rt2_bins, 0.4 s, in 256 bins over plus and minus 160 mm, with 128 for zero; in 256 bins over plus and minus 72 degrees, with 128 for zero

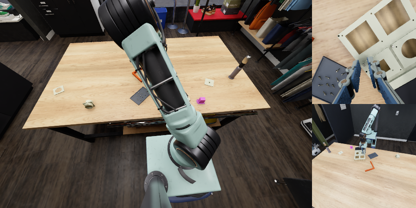R 512 68 840, 0 0 -100, 0 -100 0, 19. Base. Camera -13 129 1428, 50 -5 -87, -9 -100 0

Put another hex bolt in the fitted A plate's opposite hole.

0 128 128 132 128 128 183 211 128 128 128
